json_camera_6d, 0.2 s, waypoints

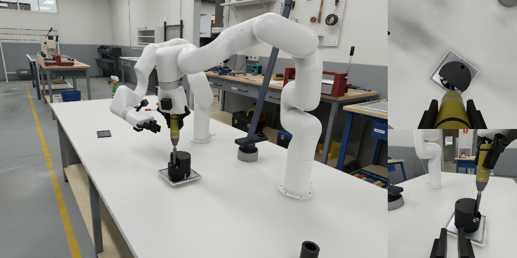R -181 -6 1236, 79 40 -47, -58 22 -78, 14. L -73 -27 1038, 8 84 53, 93 13 -34, 37. Camera 1305, 3 -95 -30
{"right": {"position": [-0.181, -0.006, 1.236], "rotation": [0.205, -0.891, -0.406, -0.578, 0.225, -0.784], "gripper": 0.014}, "left": {"position": [-0.073, -0.027, 1.038], "rotation": [0.356, -0.521, 0.776, 0.931, 0.127, -0.341], "gripper": 0.037}}

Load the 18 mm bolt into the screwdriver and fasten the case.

{"right": {"position": [-0.181, -0.006, 1.236], "rotation": [0.205, -0.891, -0.406, -0.578, 0.225, -0.784], "gripper": 0.014}, "left": {"position": [-0.071, -0.026, 1.038], "rotation": [0.356, -0.519, 0.777, 0.931, 0.130, -0.340], "gripper": 0.000}}
